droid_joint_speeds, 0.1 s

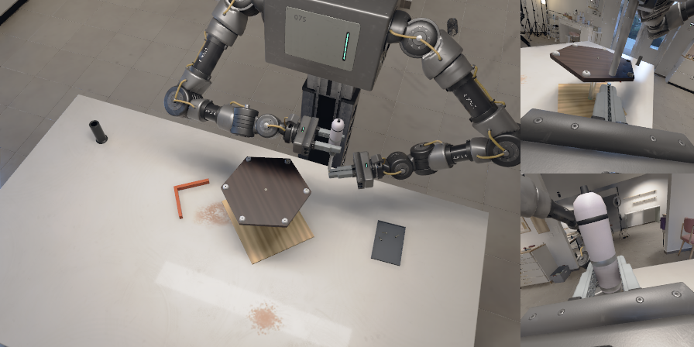R joints 46 22 -77 120 -15 -4 -127, 338 142 384, -9 100 0, 100 9 0, 34. L joints 37 61 -109 123 30 9 -146, 334 140 222, 42 -89 -15, -90 -43 1, 2. Torso joints 865. Base. Camera 1138 277 1402, -50 -24 -83, -40 92 -3

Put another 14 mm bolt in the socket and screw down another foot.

[0.00, 0.00, 0.00, 0.00, 0.00, 0.00, 0.00, 1.00, 0.03, 0.02, 0.01, 0.11, -0.03, -0.08, -0.02, 0.96, 0.000, 0.000, 0.000, 0.00]
